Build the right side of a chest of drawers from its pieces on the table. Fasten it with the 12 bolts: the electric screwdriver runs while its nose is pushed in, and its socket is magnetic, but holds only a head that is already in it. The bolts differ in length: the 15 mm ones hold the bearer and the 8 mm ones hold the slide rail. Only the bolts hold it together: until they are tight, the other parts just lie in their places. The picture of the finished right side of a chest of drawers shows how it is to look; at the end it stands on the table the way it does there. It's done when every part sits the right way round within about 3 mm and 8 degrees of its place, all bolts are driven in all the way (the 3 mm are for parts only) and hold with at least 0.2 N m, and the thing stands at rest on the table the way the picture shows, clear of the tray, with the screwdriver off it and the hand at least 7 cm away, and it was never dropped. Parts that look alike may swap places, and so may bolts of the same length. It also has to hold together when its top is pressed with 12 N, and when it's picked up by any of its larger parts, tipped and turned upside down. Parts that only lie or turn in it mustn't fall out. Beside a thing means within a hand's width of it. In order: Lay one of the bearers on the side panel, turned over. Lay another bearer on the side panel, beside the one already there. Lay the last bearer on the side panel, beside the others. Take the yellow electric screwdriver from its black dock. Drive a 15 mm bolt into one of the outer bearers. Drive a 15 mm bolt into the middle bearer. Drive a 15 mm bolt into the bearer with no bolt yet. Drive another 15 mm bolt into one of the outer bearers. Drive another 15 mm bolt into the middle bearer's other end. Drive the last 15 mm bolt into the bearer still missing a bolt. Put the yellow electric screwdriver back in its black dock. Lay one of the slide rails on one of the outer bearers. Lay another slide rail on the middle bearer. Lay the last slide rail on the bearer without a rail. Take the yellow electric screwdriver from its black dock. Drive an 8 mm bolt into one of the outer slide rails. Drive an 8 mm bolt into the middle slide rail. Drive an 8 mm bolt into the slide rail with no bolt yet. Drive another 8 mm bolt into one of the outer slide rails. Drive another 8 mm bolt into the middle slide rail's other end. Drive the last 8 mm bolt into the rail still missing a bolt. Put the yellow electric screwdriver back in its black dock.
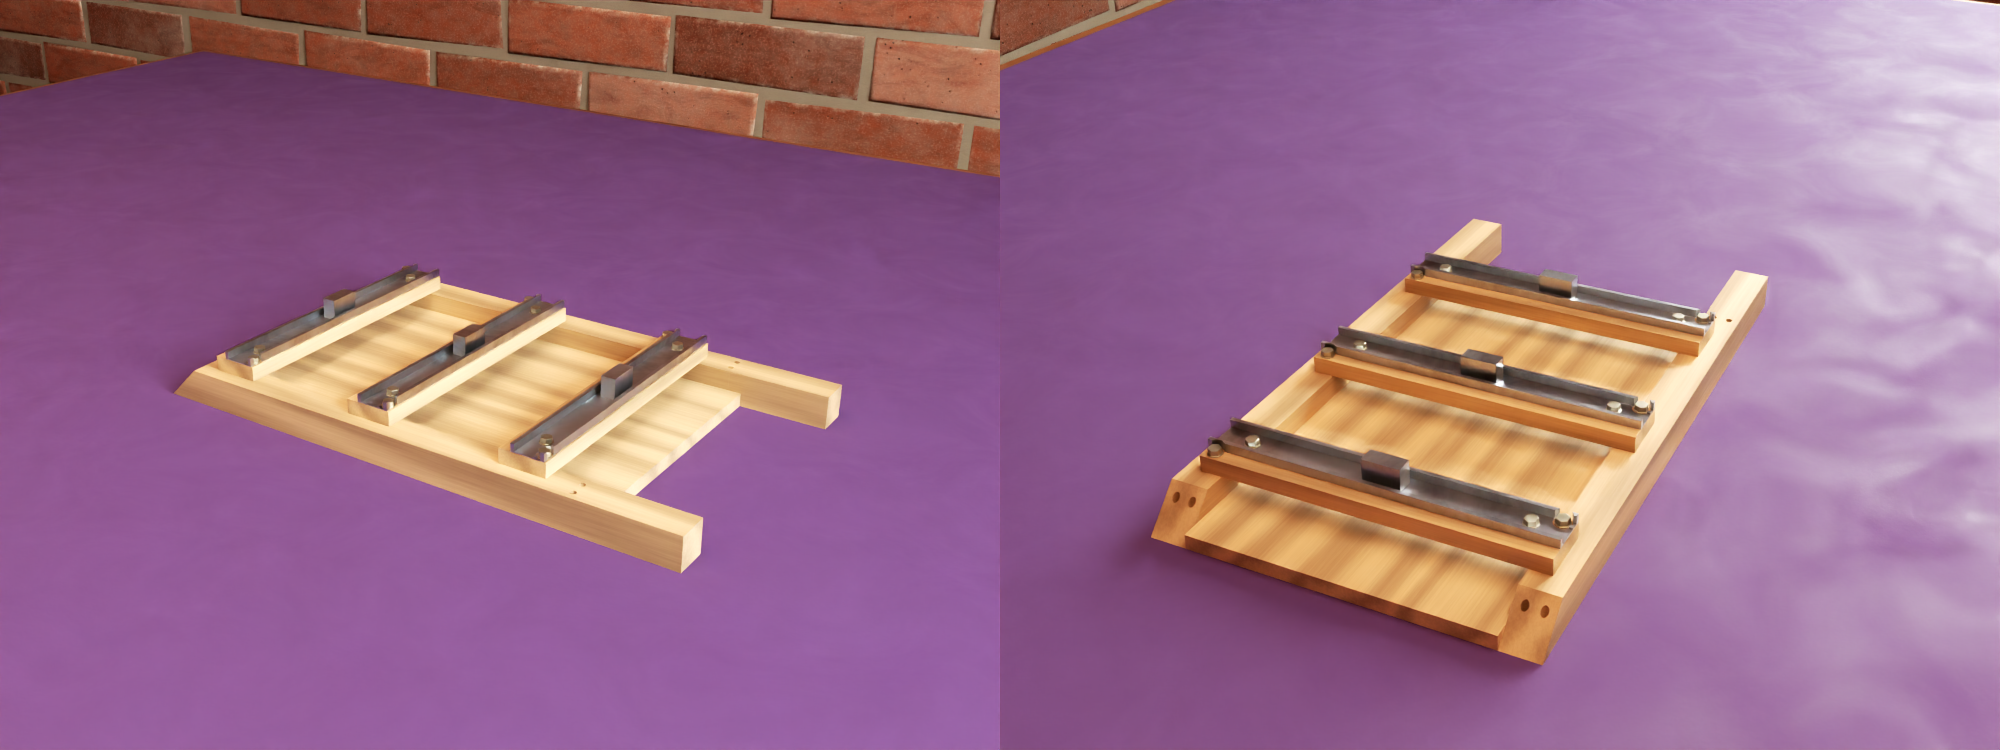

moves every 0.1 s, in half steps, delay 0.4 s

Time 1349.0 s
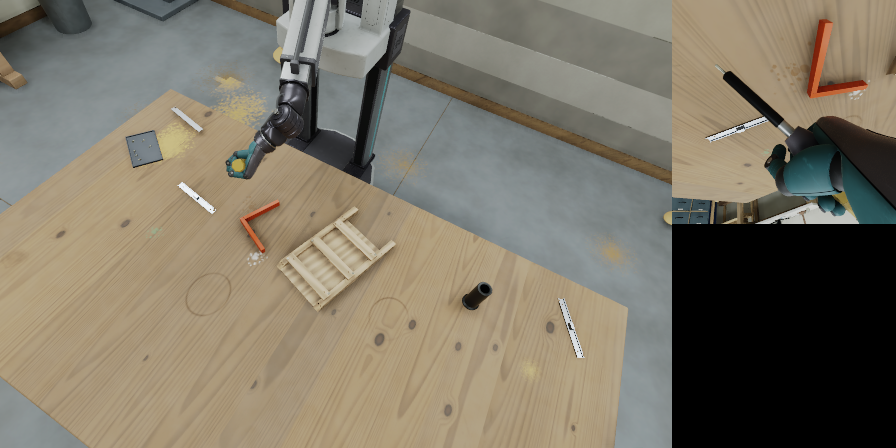C557 R443695421401511499509579440000t536565602i519532574m505529574r491526568l480528567e494660458

R600486458466506502500
R600488460464506502500
R600490464462504500500
R598492466460502498500
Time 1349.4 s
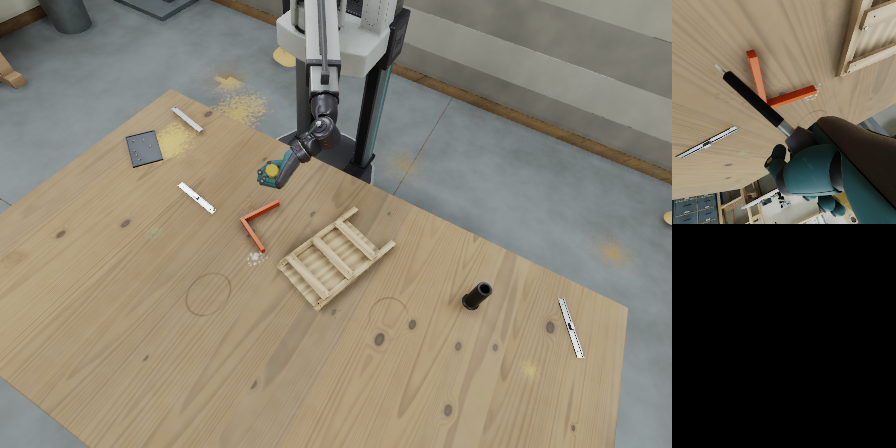C557 R466692413400508504502564424000t536565602i519531574m505529574r491526568l480527567e514662453

R590496471462500498500
R575504477468500498500i500499493l503501485
R559514484476500499500
R540524492484500499500
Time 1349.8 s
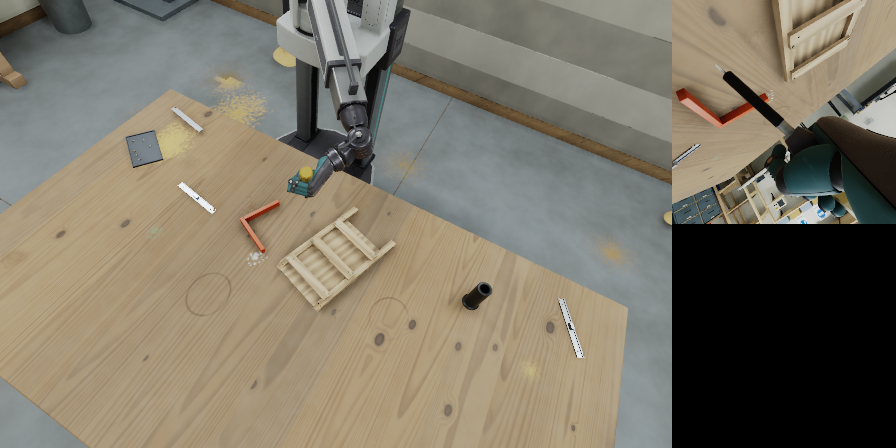C557 R487690405401508506498541409000t536565602i519531574m505529574r491526568l480527567e533665448

R522528497490498499500r501501490
R506520500
R498506500500500498500
Ri501499494
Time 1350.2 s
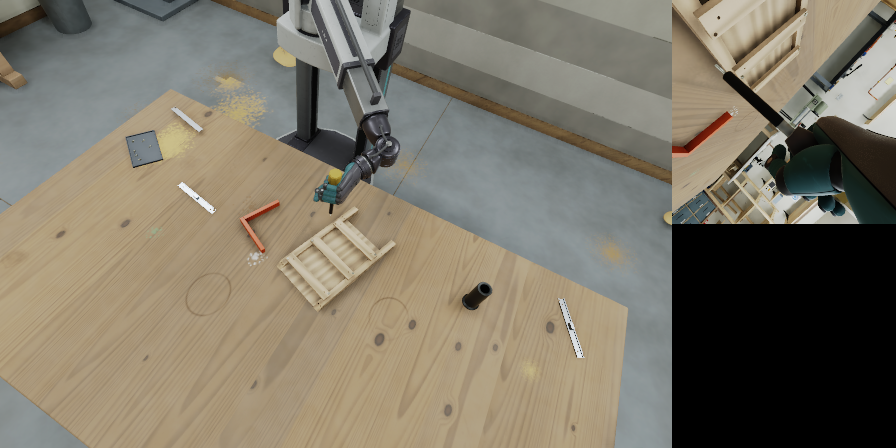C557 R503692401401510505497521402000t536565602i519531573m505529574r491526568l480528567e545672447

hold
hold
hold
Rr500501491
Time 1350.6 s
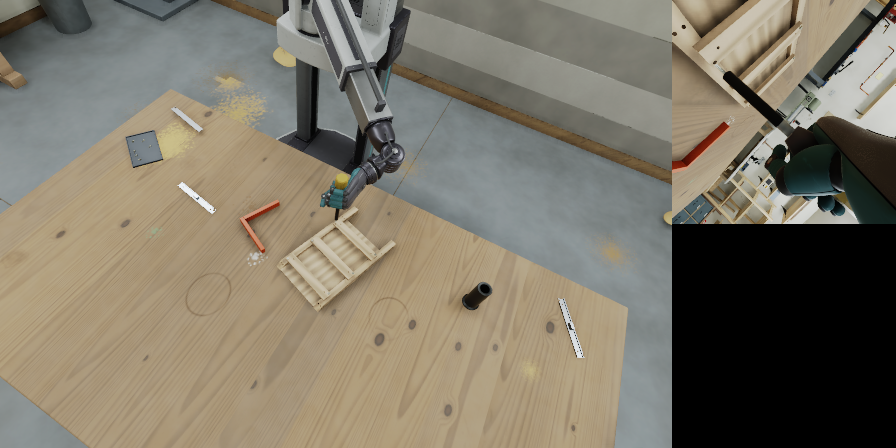C557 R505695401401510504498518402000t536565602i519531573m505529574r492526568l480528567e546674447

hold
Rl502501486
hold
Rr499501490
hold
Ri502499494
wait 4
Rr500501491
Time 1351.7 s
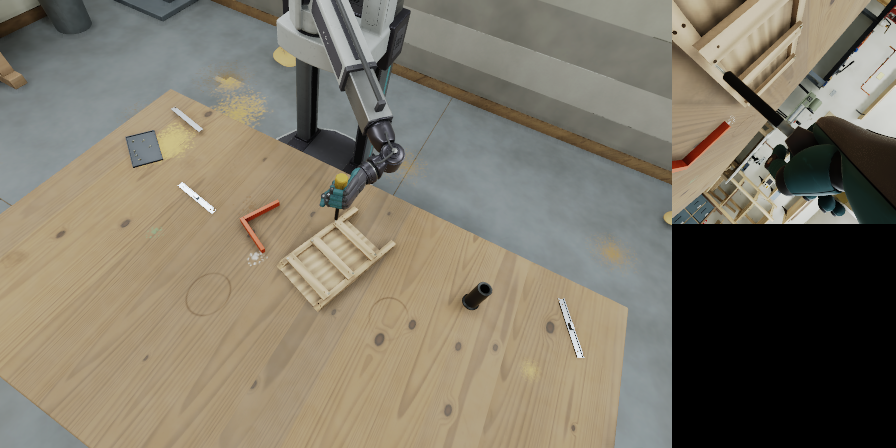C557 R505695401401510504498518402000t536565602i519531574m505529574r491526568l480528567e545674447

Ri501499494
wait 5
Rr501501491
Rt498502499
hold
hold
Ri500499494
hold
hold
Rr500500490
hold
hold
hold
Rr499501491
Ri501499494
hold
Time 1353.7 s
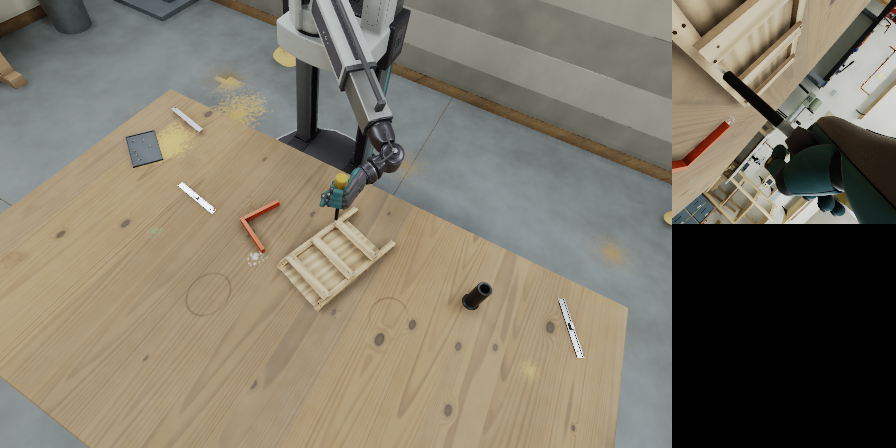C557 R505695401401510504498518402000t536565602i519531574m505529574r491526568l480528567e545674447

hold
hold
hold
Rr500501491
hold
hold
hold
Ri502499494
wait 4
Rr501502491
hold
hold
Ri501499493
hold
hold
Rr500501490
hold
Rr499501490l503501485
hold
Ri500500494
hold
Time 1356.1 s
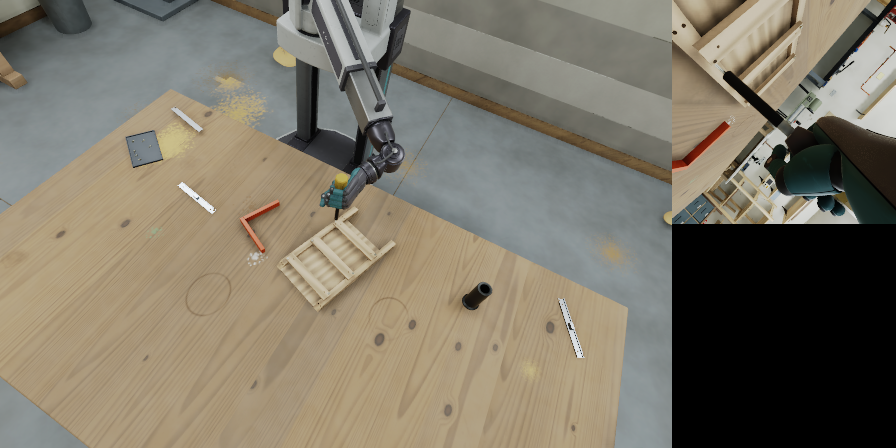C557 R505695401401510504498518402000t536565602i519531574m505529574r492526568l480528567e545674447

hold
Rt499502498l502501485
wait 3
Ri501499494
Rl502501486
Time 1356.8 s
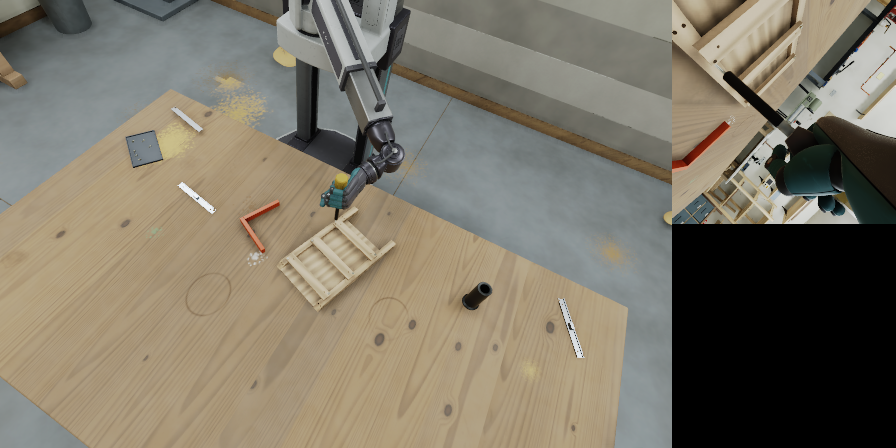C557 R505695401401510504498518402000t536566601i519532573m505529574r491526568l480528567e545674447

Rt498502500
hold
Rr500501490
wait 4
Ri502499494
hold
Rr501501490
hold
Rl503501485
hold
hold
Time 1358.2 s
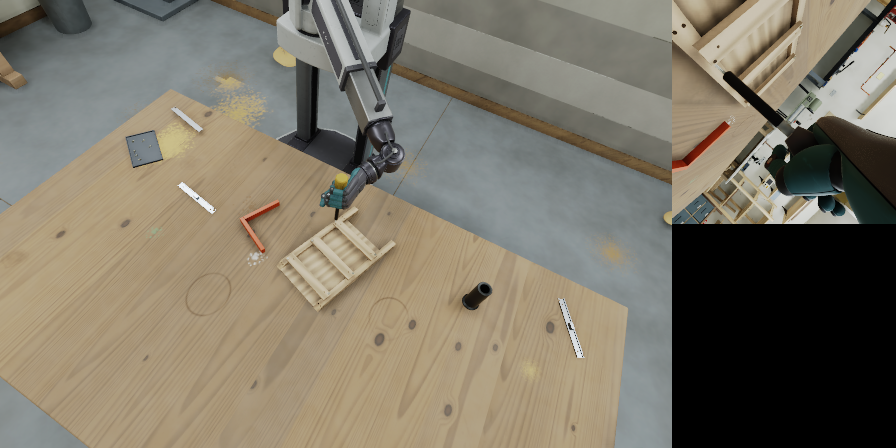C557 R505695401401510504498518402000t536565602i519531574m505529574r492526568l480528567e545674447

Ri501499493r500501490
hold
hold
hold
Rr499501490
Rl502501486
hold
Ri500499494
hold
hold
Rt499502499
hold
hold
Rr500501490
hold
hold
Ri501499494
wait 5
Rr501501490
hold
Rt498503499
hold
Ri502499494
Rr500501490
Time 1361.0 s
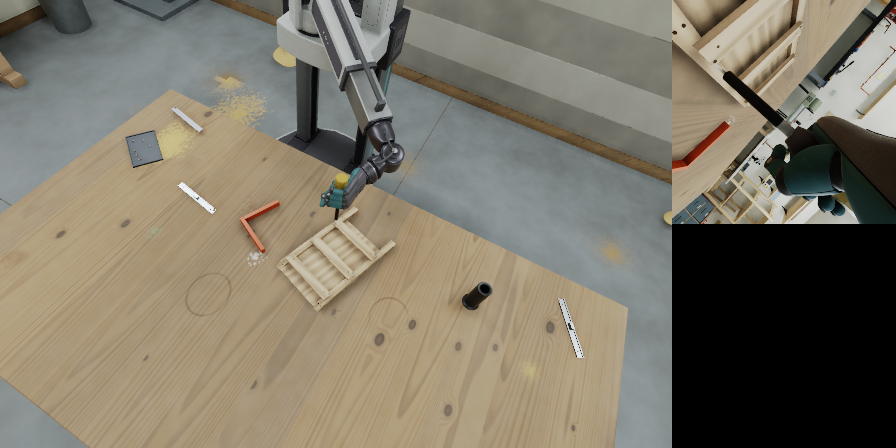C557 R505695401401510504498518402000t536565602i519531573m505529574r492526568l480528567e545674447

hold
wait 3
Ri501499494r499501490
hold
Rt498503498
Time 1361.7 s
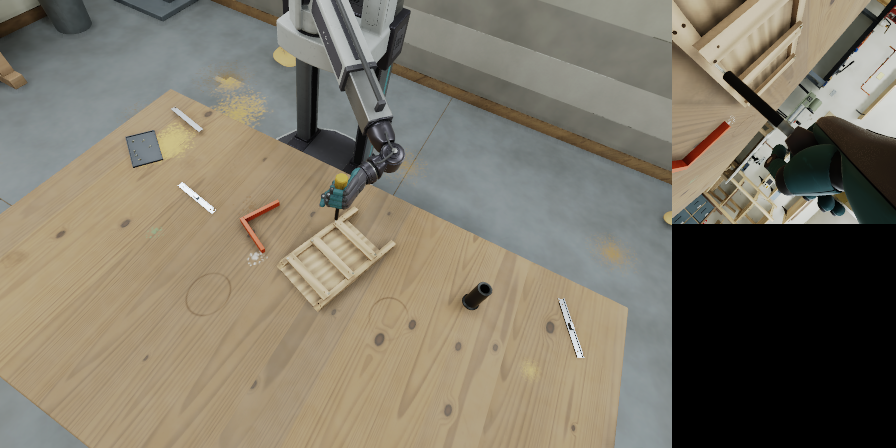C557 R505695401401510504498518402000t536565602i519531574m505529574r492526568l480528567e545674447

hold
hold
Rl502501486
Ri500499493
hold
hold
hold
Rt498502499r500501490
hold
hold
hold
Ri501499494
hold
hold
Rr501501490
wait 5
R498500498i502499494
R498500496r500501490
R498500496
R498500494
R496502494
Rr499501491
R498502498i501499494
hold
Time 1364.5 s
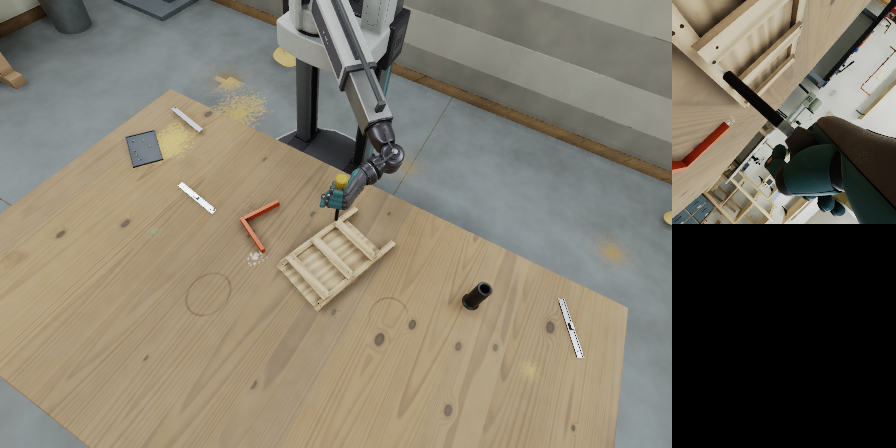C557 R505696400401510504498518402000t536565602i519531574m505529574r492526568l480528567e546674446

R498500500
hold
hold
hold
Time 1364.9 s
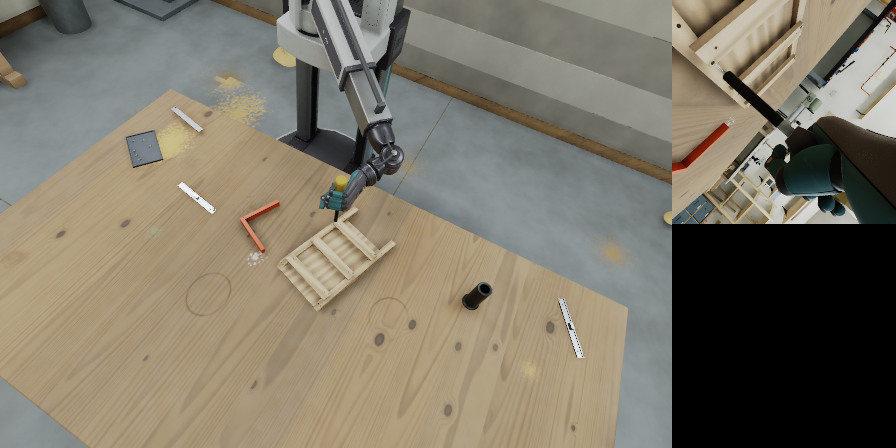C557 R505696399401510504498518402000t536565602i519531574m505529574r491526568l480528567e546675446

hold
Rr500501490
hold
hold
Ri500499494
Rt498502499
Rl503501485
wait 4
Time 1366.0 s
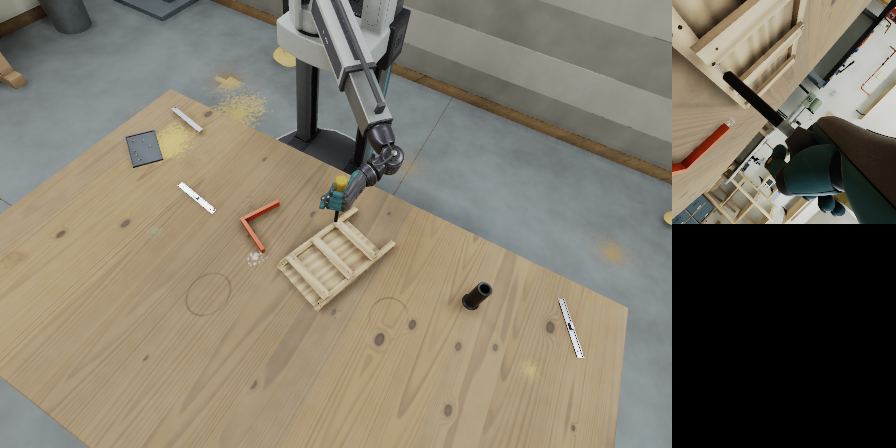C557 R504696399401510504498518402000t536565602i519531574m505529574r491526568l480528567e545675446

hold
Ri501499494r501501490l502501486
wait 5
Rr500501490
hold
Ri502499494
hold
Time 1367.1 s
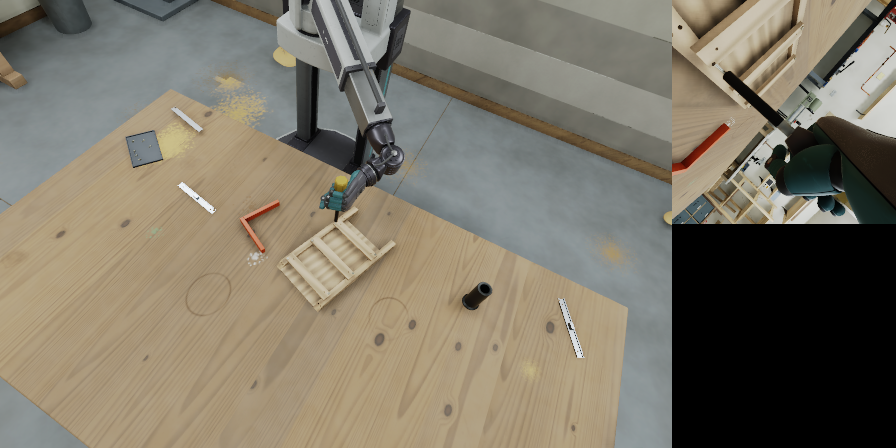C557 R504696399401510504498518402000t536565602i519531574m505529574r491526568l480528567e545675446

hold
Rr499501490
hold
hold
hold
Ri501499493
Rt498502498
hold
hold
hold
Rr500502491
Rt499502500
hold
hold
Ri500499494
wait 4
Rt498502499r501501490
hold
hold
